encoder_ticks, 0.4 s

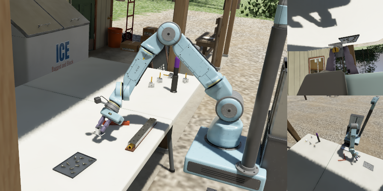R joints -4 42 11 113 83 35 22, 567 233 74, 24 67 -70, -96 28 -7, 19. Torso joints 455. Base. Camera -8 1356 720, 30 -88 -36, -93 -35 9
1997,2526,2174,3332,2987,2446,2302,19,455,0,0,2048

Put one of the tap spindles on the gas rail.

1922,2475,2093,3289,2552,2538,2493,0,455,0,0,2048
